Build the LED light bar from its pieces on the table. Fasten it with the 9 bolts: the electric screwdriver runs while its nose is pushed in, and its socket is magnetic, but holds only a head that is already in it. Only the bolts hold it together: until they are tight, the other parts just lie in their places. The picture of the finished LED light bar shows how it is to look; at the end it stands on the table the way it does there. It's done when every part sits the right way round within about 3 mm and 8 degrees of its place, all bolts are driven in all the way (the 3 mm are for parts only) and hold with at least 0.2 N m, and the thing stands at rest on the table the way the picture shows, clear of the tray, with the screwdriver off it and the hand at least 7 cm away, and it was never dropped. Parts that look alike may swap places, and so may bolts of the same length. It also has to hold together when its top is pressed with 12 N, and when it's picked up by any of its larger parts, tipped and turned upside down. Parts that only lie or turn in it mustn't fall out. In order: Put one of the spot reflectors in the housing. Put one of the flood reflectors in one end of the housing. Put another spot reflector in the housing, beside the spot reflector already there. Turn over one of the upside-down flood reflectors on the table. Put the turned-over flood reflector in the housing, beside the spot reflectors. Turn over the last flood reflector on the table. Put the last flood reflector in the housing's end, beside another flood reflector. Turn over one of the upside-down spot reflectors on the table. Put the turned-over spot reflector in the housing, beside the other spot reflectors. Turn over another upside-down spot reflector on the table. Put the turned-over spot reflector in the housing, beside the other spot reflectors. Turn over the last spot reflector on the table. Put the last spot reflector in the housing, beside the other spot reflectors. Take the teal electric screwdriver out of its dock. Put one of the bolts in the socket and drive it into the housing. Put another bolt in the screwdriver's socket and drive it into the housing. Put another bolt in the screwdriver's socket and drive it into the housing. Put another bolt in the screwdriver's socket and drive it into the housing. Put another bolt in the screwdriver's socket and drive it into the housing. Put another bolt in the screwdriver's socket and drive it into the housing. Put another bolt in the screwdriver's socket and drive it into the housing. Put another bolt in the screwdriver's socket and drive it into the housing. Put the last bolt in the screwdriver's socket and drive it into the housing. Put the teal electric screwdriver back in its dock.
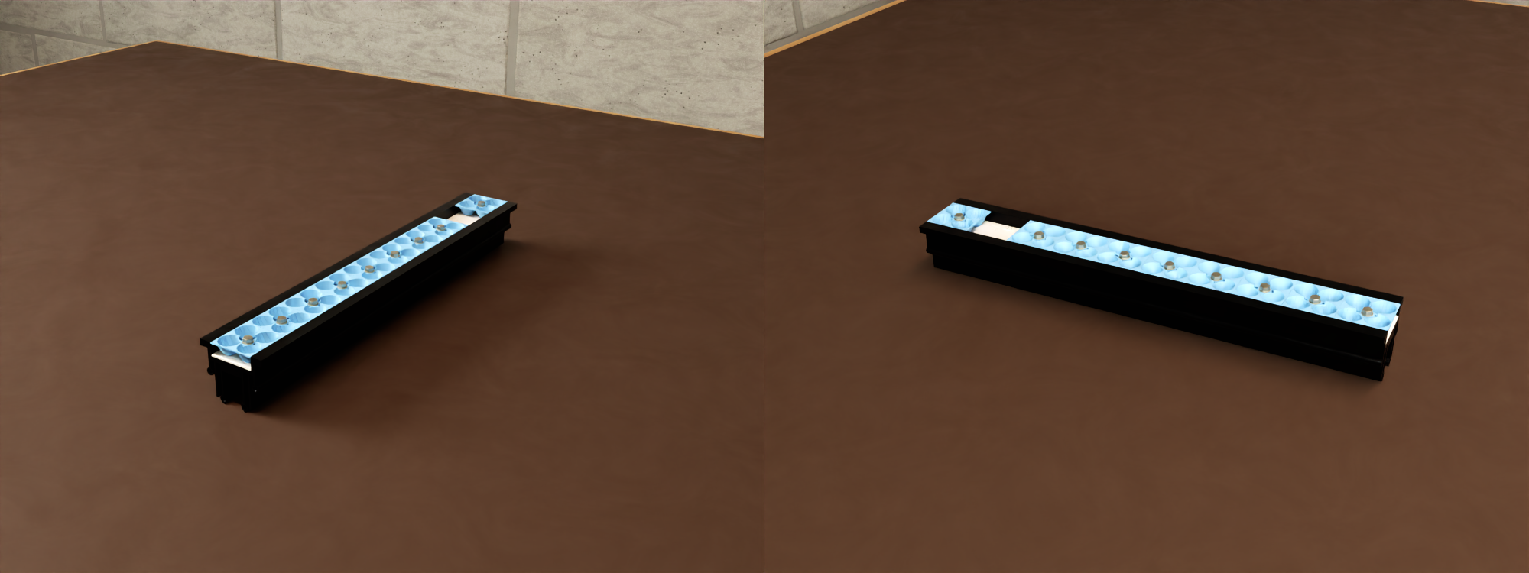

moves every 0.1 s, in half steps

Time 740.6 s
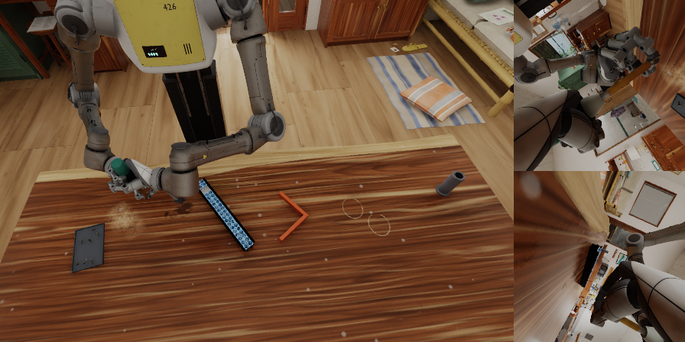C556 R404697355544522413589498545000t519545623i520556624m507547572r489545564e321679465 L390662344413508452548502413000t522437616i521460574m506461573r490465568e506668407

Rt502504498 Lm500489491
Rt502504498
Rt502505498 Lr500491490
Rt502504499
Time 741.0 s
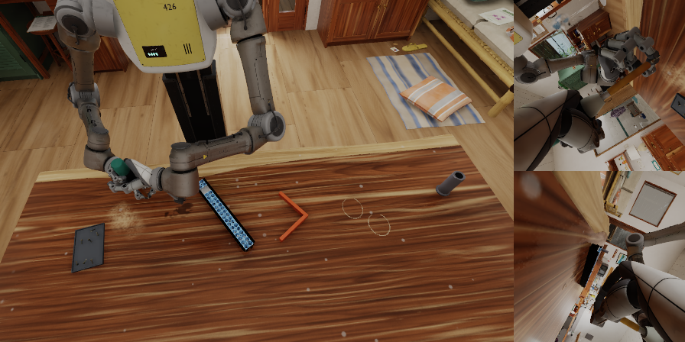C556 R404697355544522413589498545000t519545623i520556624m507547572r489545564e321679465 L390662344413508452548502413000t522437616i521460574m506461574r490465568e506668407

Rt502504499
Rt502504498
Rt502504498
Rt502504498
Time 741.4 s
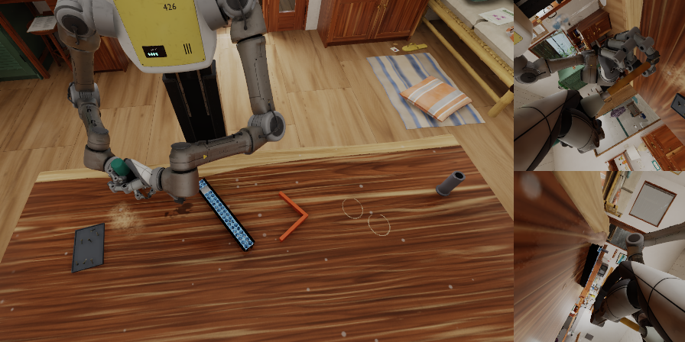C556 R404697355544522413589498545000t519546623i520556624m507547572r489545564e321679465 L390662344413508452548502413000t522437616i521460574m506461574r490465567e506668407

Rt502504498 Lm500489490
Rt502504498
Rt502504498 Li501493486r499491491
Rt502504499
Rt502504499
Rt502504498
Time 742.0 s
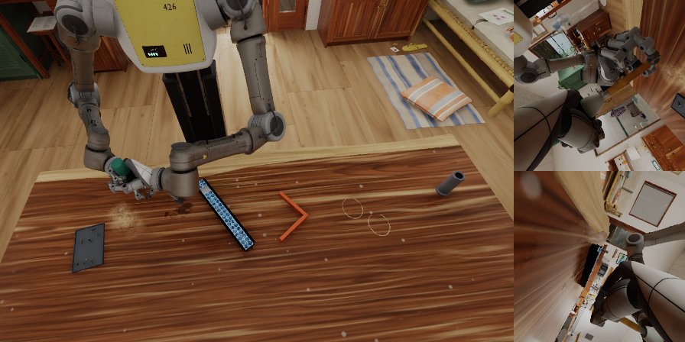C556 R404697355544522413589498545000t519546623i520556624m507547572r489545564e321679465 L390662344413508452548502413000t522437616i522460574m506461573r490465567e506668407

Rt502504498
Rt502504498 Li500493486
Rt502504498
Rt502504498
Rt502504498 Lr499491491
R501494502t502504499
R501492502t502504499
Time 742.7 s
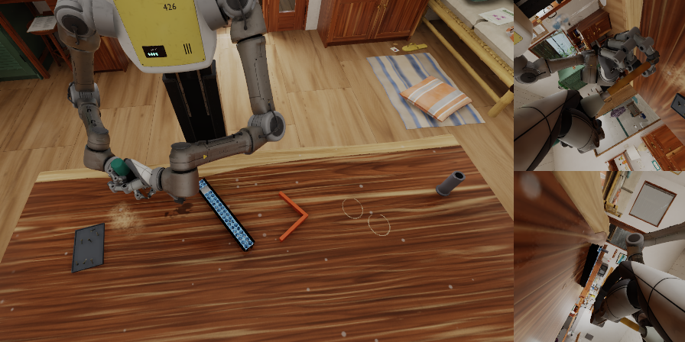C556 R404697355544522413589498545000t519545623i520556624m507547572r489545564e321679465 L390662344413508452548502413000t522437616i521460574m506461573r490465567e506668407

R501492502t502504499
R501492502t502504498
Rt502504498
R503496503t502504498
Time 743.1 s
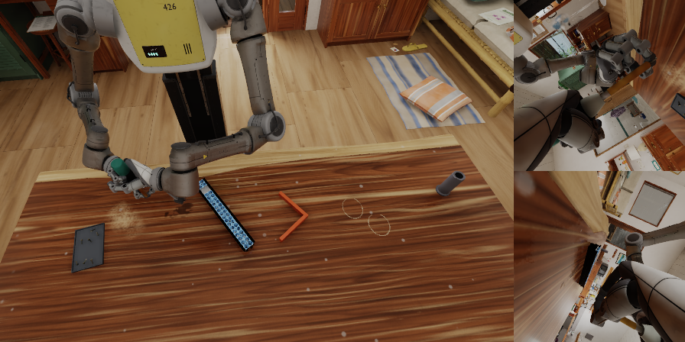C556 R404695355544522413589498545000t519546623i520556624m507547572r489545564e321679465 L390662344413508452548502413000t522437616i521460574m506461573r490465567e506668407

R503496501500498500500t502504498
R503494501500496500500t502504498
R503496501500496500500t502504498
Rt502504498 L501496502
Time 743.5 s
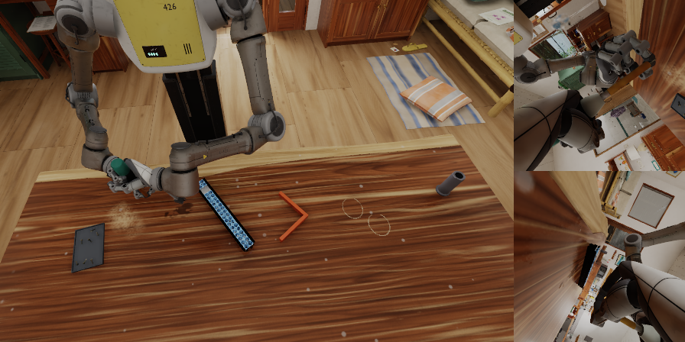C556 R404695354546522414588498547000t519545623i520556624m507547572r489545564e320679464 L390662344413508452548502413000t522437616i521460574m506461573r490465567e506668407

R503496503500504500500t502504498
R503496503500510500500t502504498
R503496503498508501500t502504498
Rt502504499
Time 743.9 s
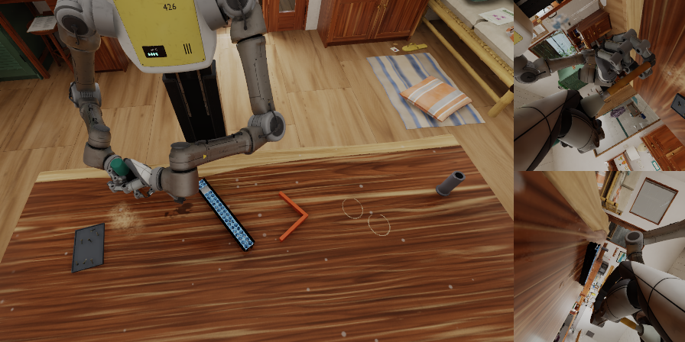C556 R405695354542523412590498543000t519545623i520556624m507547572r489545564e322679466 L390662344413508452548502413000t522437616i521460574m506461573r490465567e506668407

R499496503500498500500t502504499
R498496501500496500500t502504499
Rt502504498
R501498502t502504498
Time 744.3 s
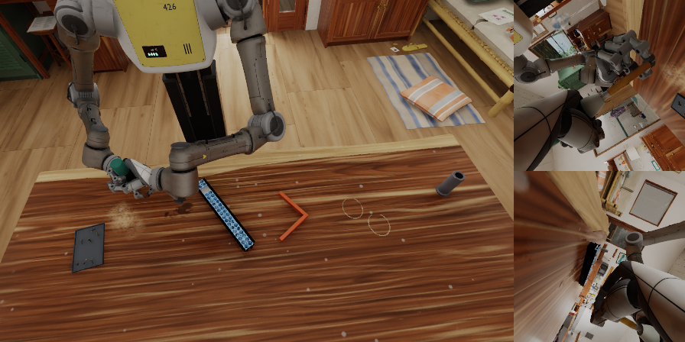C556 R404694354544522413590498544000t519546623i520556624m507547572r489545564e321679465 L390662344413508452548502413000t522437616i521460574m506461573r490465567e506668407

R501504504t502504498
R501510504t502504498
R503516503t502504498
R503516503t502504498
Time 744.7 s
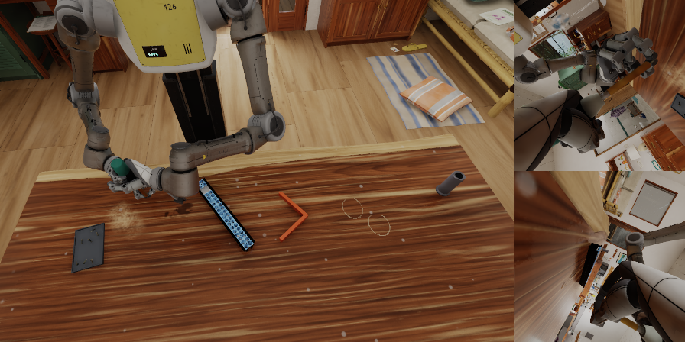C556 R404696355544522413590498544000t519545623i520556624m507547572r489545564e321679465 L390662344413508452548502413000t522437616i521460574m506461573r490465567e505668407

R503510503t502504498
hold
Rt500504499
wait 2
Rt500503499i500497499m499500501r500500501
Rm499500502
Rr500500502
Rt500502499i500498499m500500503
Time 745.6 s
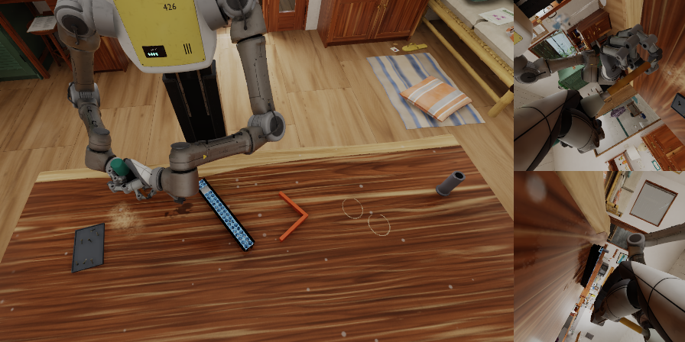C556 R405698355544522413590498544000t519547622i520556624m507547573r489545565e321679465 L390662344413508452548502413000t522437616i521460574m506461573r490465567e506668407

Rr500499502
hold
Ri500497498
Rt500503499
hold
Ri500496499r500501499
Rm500500499
Ri501497498
Rt500502499i500498498m500501500
Ri500498499m500500502r500499502
Rt500503499i500496499r500499501
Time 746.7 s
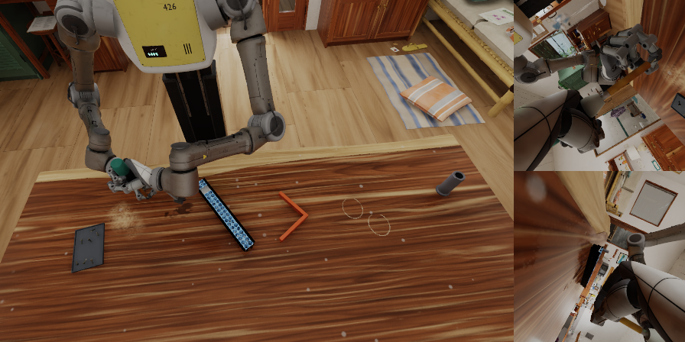C556 R405698355544522413590498544000t519547622i520556624m507547575r489544566e321679465 L390662344413508452548502413000t522437616i521460574m506461573r490465567e506668407

Ri501496498m500500499r499500500
Ri501497498r500501499
Rt500502499i500498499m500501500
Ri500497499r500500501
Rt500503499m500500501 Lm500489491
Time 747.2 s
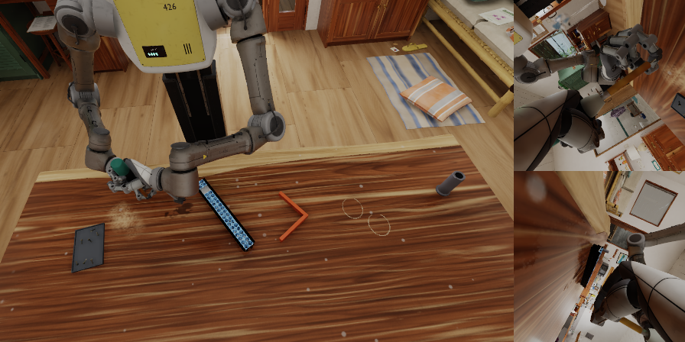C556 R405698355544522413590498544000t519547622i520556624m507547575r489545566e321679465 L390662344413508452548502413000t522437616i521460574m506461573r490465567e506668407

hold
Rt500502499m500500501
hold
Ri500498498m500500502
Rr500499501
Rt500503499i500497498m500500501
Rt500504499i501496498m500500498r500500499
Rm500500497r500501497
Rm500500497
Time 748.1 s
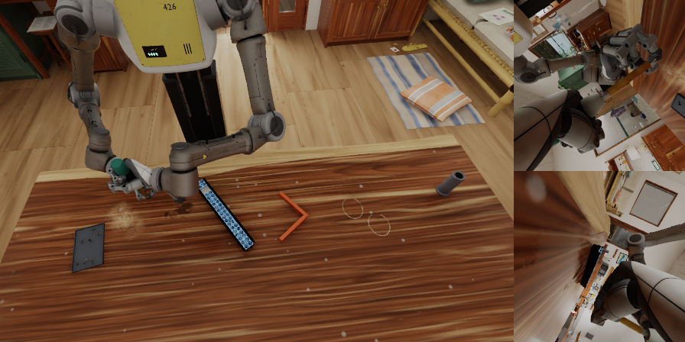C556 R405698355544522413590498544000t519547622i520556624m507547575r489544567e321679465 L390662344413508452548502413000t522437616i521460574m506461574r490465567e506668407

Rt500503499m500500498 Li501493486
hold
Lm500489490
hold
Rm500500501
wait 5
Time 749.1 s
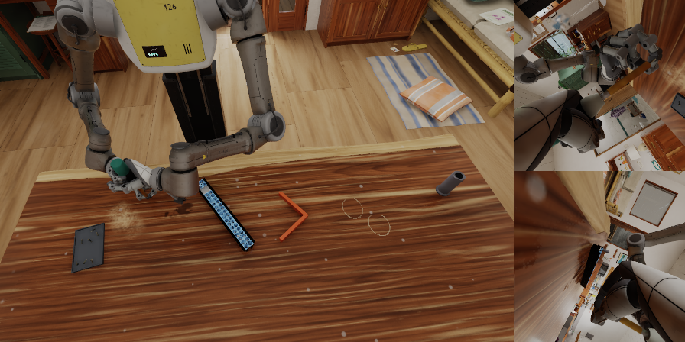C556 R405698355544522413590498544000t519547622i520556624m507547574r489545565e321679465 L390662344413508452548502413000t522437616i522460574m506461573r490465567e506668407

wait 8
Li500493487
hold
hold
hold
hold
hold
Lm499489490
hold
hold
hold
hold
hold
hold
hold
Lm500489491
hold
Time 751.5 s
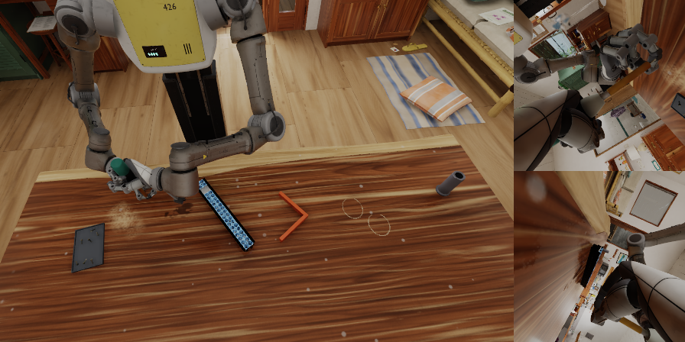C556 R405698355544522413590498544000t519547622i520556624m507547574r489545565e321679465 L390662344413508452548502413000t522437616i521460574m505461573r490465567e506668407

hold
hold
hold
hold
Lm500489490
hold
hold
hold
Li501493486
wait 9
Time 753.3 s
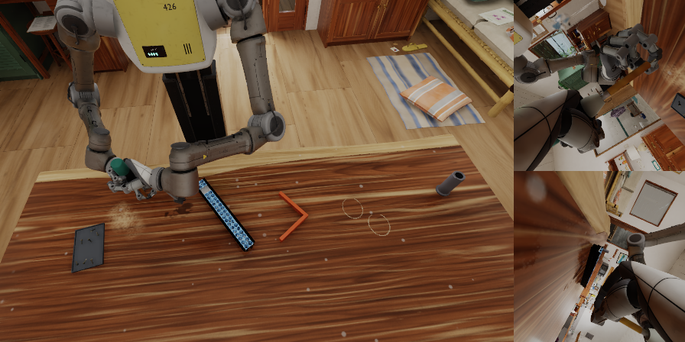C556 R405698355544522413590498544000t519547622i520556624m507547574r489545565e321679465 L390662344413508452548502413000t522437616i522460574m506461573r490465567e506668407

Li500493486
hold
Lm501489490
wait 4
Lm500489491
hold
hold
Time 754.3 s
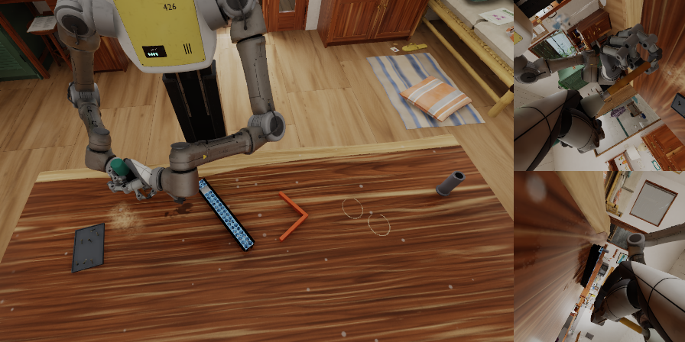C556 R405698355544522413590498544000t519547622i520556624m507547574r489545565e321679465 L390662344413508452548502413000t522437616i521460574m506461573r490465567e506668407

Lm499489490
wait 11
Lm500489491
hold
hold
hold
hold
hold
